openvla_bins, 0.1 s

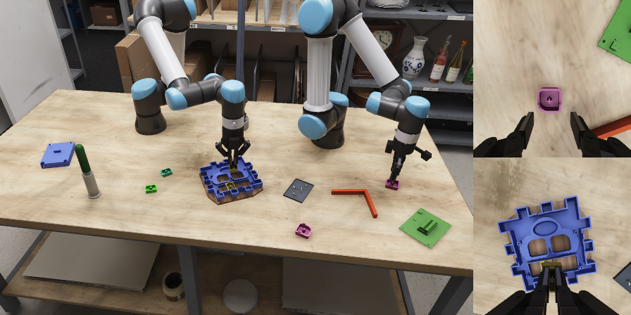R -14 5 1300, -1 80 60, 99 -7 11, 7. L 590 52 1324, 0 80 60, -41 55 -73, 54. Camera 917, 0 -80 -60

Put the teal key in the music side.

138 136 132 128 120 122 1 128 128 128 128 128 128 162
